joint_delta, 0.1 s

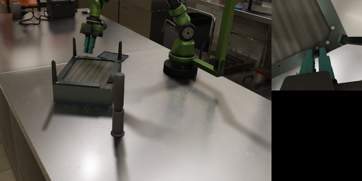R joints 22 26 -14 102 21 60 -111, 420 -178 114, 31 24 -92, 61 -79 0, 12. Camera 977 1098 604, -49 -75 -44, -85 52 5

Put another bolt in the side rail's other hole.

R503492488500498516531500
